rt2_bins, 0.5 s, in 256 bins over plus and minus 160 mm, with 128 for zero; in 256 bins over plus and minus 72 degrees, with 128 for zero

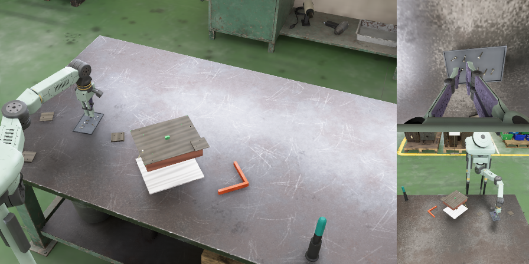R 890 139 48, 0 0 -100, -100 -6 0, 13. Base. Camera -396 -983 1448, 66 29 -69, 39 -92 -1

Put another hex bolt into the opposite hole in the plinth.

0 128 127 124 128 128 107 228 128 128 128
